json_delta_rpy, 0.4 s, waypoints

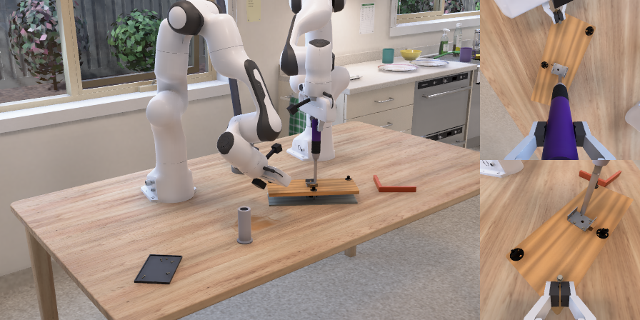R 361 -131 91, -7 76 -65, 100 10 0, 2. L 399 21 265, -1 -1 -100, -97 26 1, 30. Camera 1763 -1279 768, -77 55 -31, 59 81 -2

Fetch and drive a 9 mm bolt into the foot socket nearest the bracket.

{"right": {"position": {"x": 0.2, "y": 12.8, "z": -20.4}, "rotation": {"roll": 0.4, "pitch": 0.2, "yaw": -0.6}, "grip": 0.00}, "left": {"position": {"x": 0.0, "y": -0.1, "z": 2.2}, "rotation": {"roll": 0.2, "pitch": -0.2, "yaw": 0.0}, "grip": 0.00}}
